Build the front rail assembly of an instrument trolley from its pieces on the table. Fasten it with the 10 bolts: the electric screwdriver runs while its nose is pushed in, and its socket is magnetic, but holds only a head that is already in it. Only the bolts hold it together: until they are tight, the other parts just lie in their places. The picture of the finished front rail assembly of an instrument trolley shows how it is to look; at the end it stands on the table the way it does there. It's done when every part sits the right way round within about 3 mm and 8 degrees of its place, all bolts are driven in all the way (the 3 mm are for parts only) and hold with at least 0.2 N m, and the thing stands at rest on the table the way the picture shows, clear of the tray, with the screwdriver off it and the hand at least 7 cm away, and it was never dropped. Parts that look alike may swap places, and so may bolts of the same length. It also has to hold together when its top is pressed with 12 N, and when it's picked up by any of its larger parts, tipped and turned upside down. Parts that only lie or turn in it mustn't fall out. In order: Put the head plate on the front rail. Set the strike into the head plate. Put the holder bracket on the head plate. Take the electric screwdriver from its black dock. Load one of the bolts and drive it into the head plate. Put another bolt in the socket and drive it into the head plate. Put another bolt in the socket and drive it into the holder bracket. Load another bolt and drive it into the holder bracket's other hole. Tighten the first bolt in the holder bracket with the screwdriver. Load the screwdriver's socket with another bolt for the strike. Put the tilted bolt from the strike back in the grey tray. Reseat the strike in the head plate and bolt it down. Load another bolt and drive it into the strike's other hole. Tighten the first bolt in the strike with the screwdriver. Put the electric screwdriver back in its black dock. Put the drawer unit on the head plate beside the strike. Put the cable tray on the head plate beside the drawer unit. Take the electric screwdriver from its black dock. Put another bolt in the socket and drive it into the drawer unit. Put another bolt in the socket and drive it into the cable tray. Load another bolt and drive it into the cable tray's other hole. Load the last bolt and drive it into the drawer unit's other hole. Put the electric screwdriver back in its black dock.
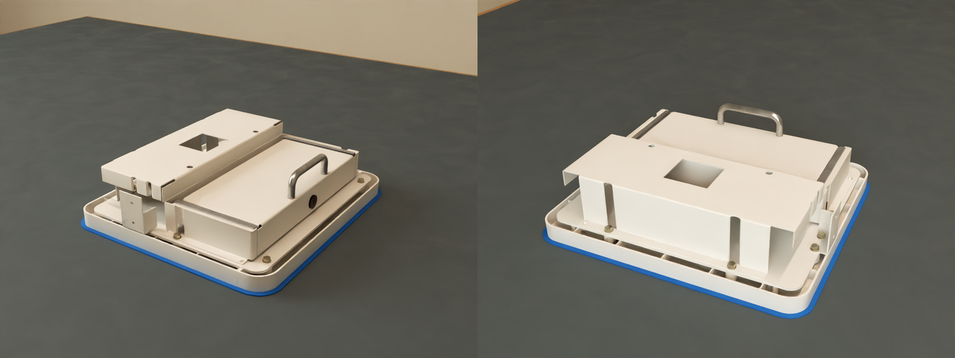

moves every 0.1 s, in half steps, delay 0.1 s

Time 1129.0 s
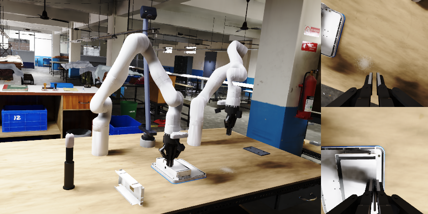C511 R522631546500600499414500450005e472490561 L603598594499600499561501579008e619482662

R500506500503500499500
R500506500
R499506502
R499506502
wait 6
Re518500522
Re518500522
Re518500522
Re518500522
Re518500522
Re518500522
Re518500522
Re518500522
Re518500522
Re518500522
Re518500522
Re518500522
Re517500521
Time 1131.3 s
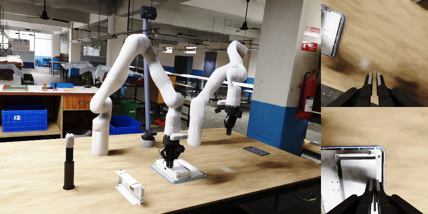C511 R522632546500600500414500450005e472491560 L603598594499600499561501579008e619482663

hold
hold
hold
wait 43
R498506499498498499500
hold
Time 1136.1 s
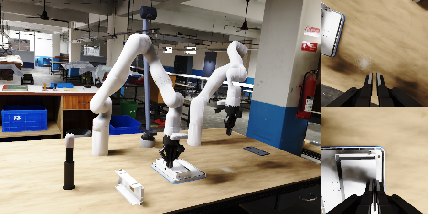C511 R522632546500600500414500450005e474490563 L603598594499600499561501579008e619482663

hold
hold
hold
hold
hold
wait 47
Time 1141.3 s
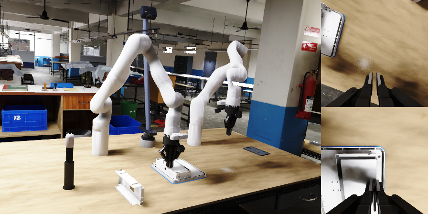C511 R522632546501600499414500449005e474490563 L603598594499600499561501579008e619482663

hold
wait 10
R497510501500502500514
R497510501500500500512
hold
R501504503
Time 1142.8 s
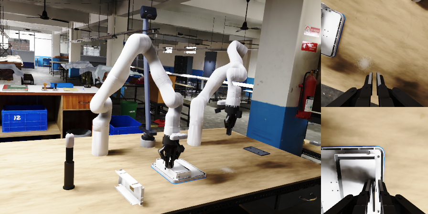C511 R521632546501600498414500449016e474490563 L603598594499600499561501579008e619482662

R499500502
R500492500
R500486500
R501488498
hold
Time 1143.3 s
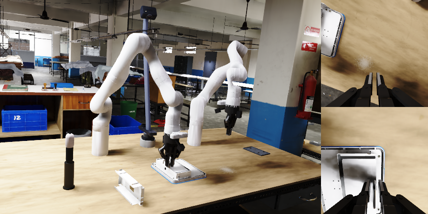C511 R521630546501600499414500449018e473489564 L603598594499600499561501579008e619482663

hold
hold
Re506498510
hold
hold
hold
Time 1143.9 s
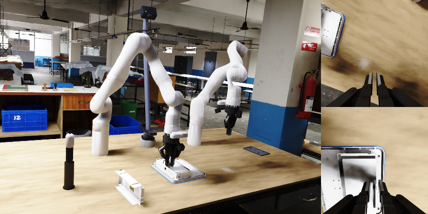C511 R521630546501600499414500449018e474489565 L603598594499600499561501579008e619482662

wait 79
R500492500
R500472500
R495454491500500500505
R479454470
R462464449502498501512
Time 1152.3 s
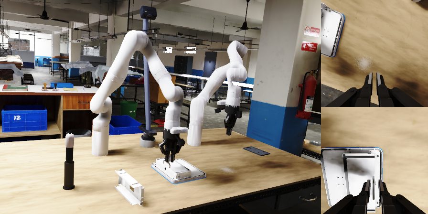C511 R520623545501600499414500449018e470486567 L603598594499600499561501579008e619482662

R452476433
R447484426500498500505
R442490421501498503500
R442488421502496501507
R441490423
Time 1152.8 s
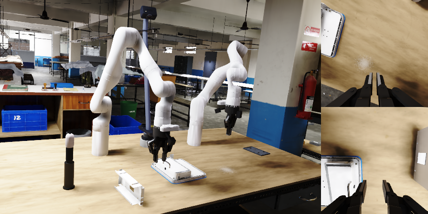C511 R507618526500600499415500447042e460484561 L603598594499600499561502579008e619482663

R441488423499498502507
R444488422499496502500
R443486420500498500507
R443488420500498500500
R443488420501498503507
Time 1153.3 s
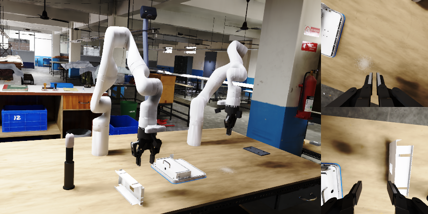C511 R492615507500600499417500445056e450485553 L603598594499600499561502579008e619482663

R442490421501498503500
R450498432500498500500
R471518458500498500500
R489532486
R499522497
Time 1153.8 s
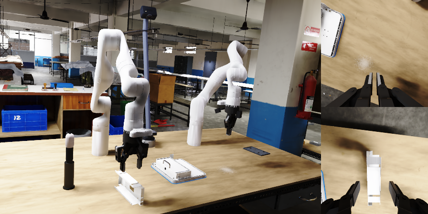C511 R479615489499600500418500443064e444489544 L603598594499600499561502579008e619482663

hold
hold
hold
hold
hold
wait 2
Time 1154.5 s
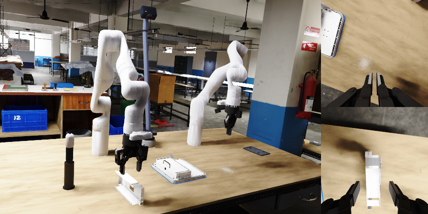C511 R479617489499600500418499443064e445491542 L603598594499600499561501579008e619482662

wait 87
R502506501
R502516501
R504528502500500500500
R504532500498502499500
R504532500
R502530501
